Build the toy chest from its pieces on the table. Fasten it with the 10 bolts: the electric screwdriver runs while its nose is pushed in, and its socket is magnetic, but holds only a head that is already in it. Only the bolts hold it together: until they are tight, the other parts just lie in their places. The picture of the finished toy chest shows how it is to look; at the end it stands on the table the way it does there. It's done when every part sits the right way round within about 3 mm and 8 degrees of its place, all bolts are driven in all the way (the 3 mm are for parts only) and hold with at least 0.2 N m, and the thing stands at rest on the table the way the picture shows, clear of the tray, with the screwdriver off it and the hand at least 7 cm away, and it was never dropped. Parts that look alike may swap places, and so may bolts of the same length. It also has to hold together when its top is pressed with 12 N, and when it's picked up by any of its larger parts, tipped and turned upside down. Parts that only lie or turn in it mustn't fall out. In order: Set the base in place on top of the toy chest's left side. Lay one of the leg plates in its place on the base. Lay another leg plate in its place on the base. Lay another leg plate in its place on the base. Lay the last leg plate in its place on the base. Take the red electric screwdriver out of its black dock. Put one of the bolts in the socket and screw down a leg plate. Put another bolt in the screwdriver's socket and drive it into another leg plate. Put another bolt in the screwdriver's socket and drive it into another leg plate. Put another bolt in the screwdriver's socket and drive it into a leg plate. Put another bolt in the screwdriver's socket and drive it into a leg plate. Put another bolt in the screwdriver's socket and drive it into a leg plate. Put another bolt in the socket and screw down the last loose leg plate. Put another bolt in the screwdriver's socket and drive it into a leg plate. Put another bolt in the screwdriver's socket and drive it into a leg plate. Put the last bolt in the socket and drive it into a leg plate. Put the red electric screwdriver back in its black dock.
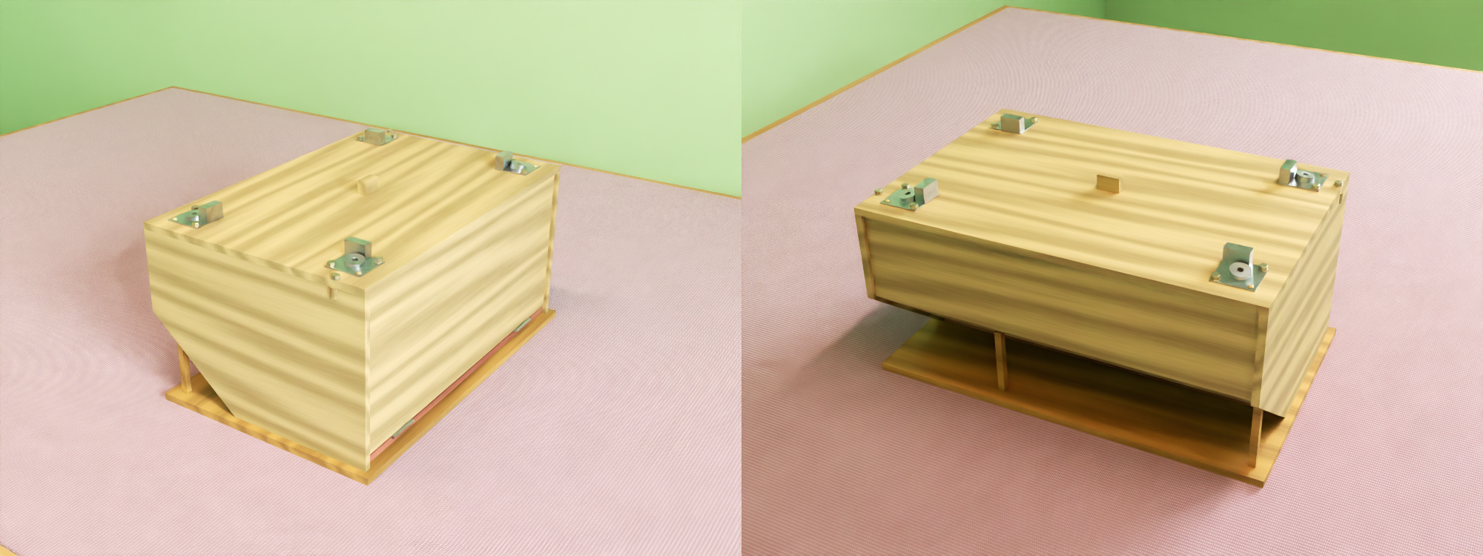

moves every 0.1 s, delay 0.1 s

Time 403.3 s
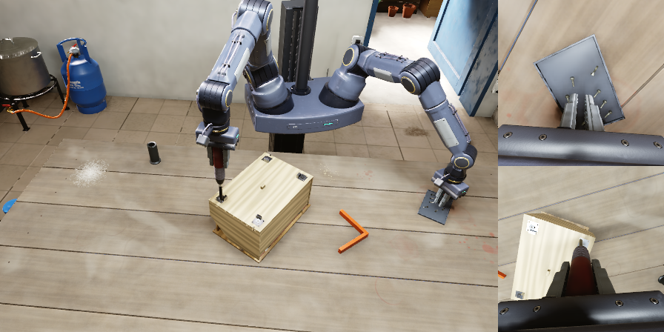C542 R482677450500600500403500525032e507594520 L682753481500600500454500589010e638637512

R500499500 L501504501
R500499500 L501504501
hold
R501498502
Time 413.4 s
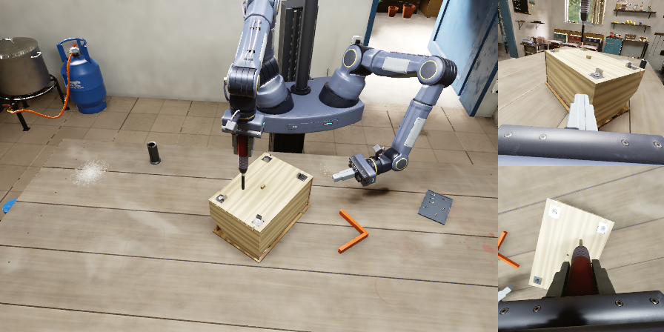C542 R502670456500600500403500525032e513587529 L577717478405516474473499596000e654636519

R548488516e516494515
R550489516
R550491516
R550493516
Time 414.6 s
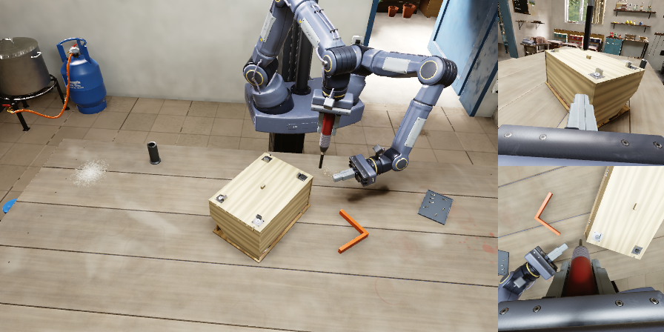C542 R565665475501600501403500525032e534583544 L577717478405516474473499596000e654636519

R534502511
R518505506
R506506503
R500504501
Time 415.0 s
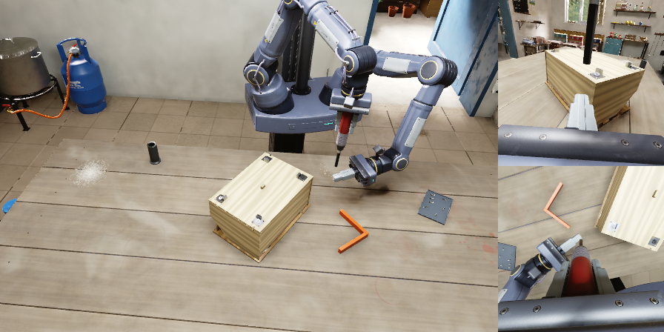C542 R577667478501600501403500525032e541585544 L577717478405516474473499596000e654636519

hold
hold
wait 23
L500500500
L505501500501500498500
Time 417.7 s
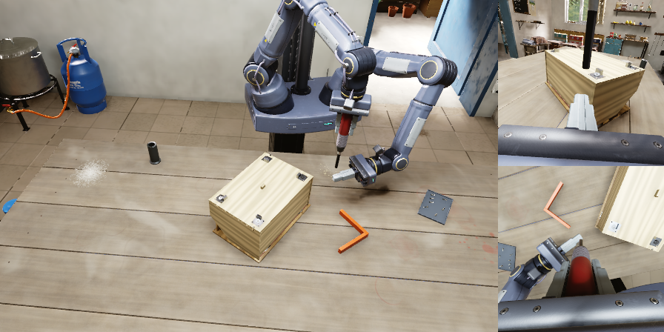C542 R577668478501600501403501525032e542585544 L577717478405516474473499596000e654636519

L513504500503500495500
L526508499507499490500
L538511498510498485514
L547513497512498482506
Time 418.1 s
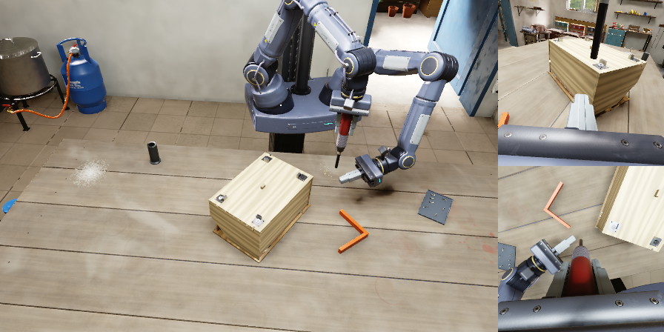C542 R577668478501600501403501525032e542585544 L585720477407527474472495596000e653633520

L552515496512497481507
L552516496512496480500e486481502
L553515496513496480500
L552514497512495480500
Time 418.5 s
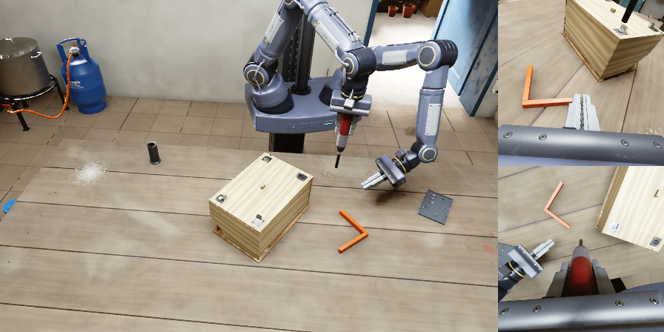C542 R577668478501600501403501525032e542585544 L607726476420555478465487593002e650624523

L553515498512494480506
L553515498511494479500
L553514498511494479500
L553513497510494480500
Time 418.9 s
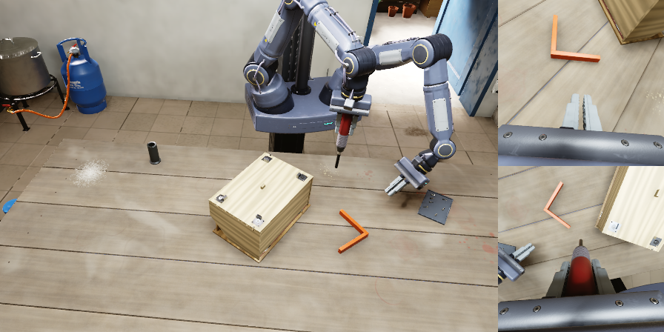C542 R577668478501600501403501525032e542585544 L630733474441579483453483586006e644620522

L554512497509493480503
L556513498509493479500e481512487
L555512499509493478500
L555512498508492478500
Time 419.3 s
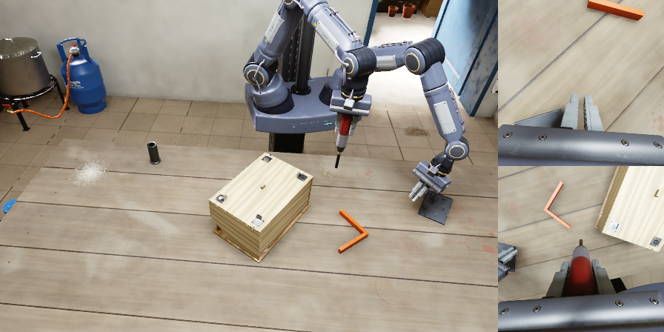C542 R577668478501600501403501525032e542585544 L653738473467594491440487579008e638623518

L554512498507492479500
L545512498505493482500
L534512498504495486500
L520512499502497491500
